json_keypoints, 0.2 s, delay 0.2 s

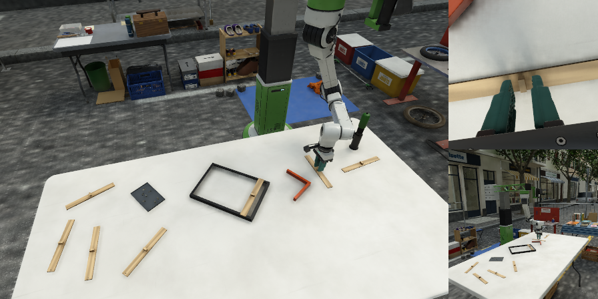R 575 -1 31, 0 0 -100, -100 -6 0, 24. Base. Camera 1386 -648 1032, -72 15 -68, 23 97 -3
{"arm": {"points": [575.5, -1.1, 150.8, 597.2, 0.0, 30.8, 553.5, -2.5, 30.9]}, "base": [0.0, 0.0, 0.000]}

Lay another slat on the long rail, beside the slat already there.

{"arm": {"points": [575.7, -1.1, 142.2, 597.5, -0.1, 22.2, 553.8, -2.5, 22.2]}}
